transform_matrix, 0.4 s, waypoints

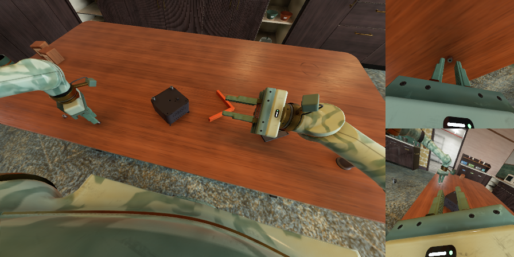R 411 -22 222, 1 100 -1, 85 0 53, 28. L 374 492 38, -1 0 -100, -68 -73 1, 26. Base. Head 14 60. Camera 181 16 482, 48 12 -87, 24 -97 0
right matrix: -0.530 0.848 0.006 0.411 0.009 -0.001 1.000 -0.022 0.848 0.530 -0.006 0.222; gripper: 0.028
left matrix: 0.734 -0.679 -0.008 0.374 -0.679 -0.734 -0.005 0.492 -0.002 0.009 -1.000 0.038; gripper: 0.026
base: 0.000 0.000 0.000
head: 0.245 1.052

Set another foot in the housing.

right matrix: -0.531 0.848 0.006 0.411 0.007 -0.002 1.000 -0.022 0.847 0.531 -0.005 0.222
left matrix: 0.734 -0.680 -0.005 0.373 -0.680 -0.734 -0.003 0.492 -0.002 0.006 -1.000 0.014
